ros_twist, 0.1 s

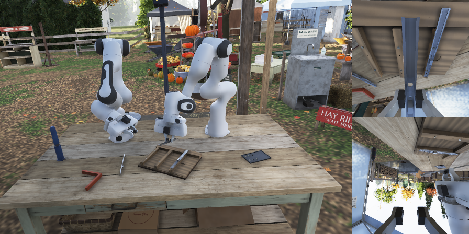R 478 -177 245, 40 80 -45, -91 42 -7, 22. L 407 15 150, 25 -13 -96, 46 89 0, 15. Camera 1645 70 798, -93 -1 -38, 1 100 -5

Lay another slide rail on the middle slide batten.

right_twist: {linear: {x: 0.023, y: -0.056, z: 0.002}, angular: {x: -0.84, y: -0.59, z: 0.58}}
right_gripper: {position: 0.022}
left_twist: {linear: {x: -0.014, y: -0.001, z: -0.163}, angular: {x: 0.41, y: 0.79, z: -0.03}}
left_gripper: {position: 0.008}
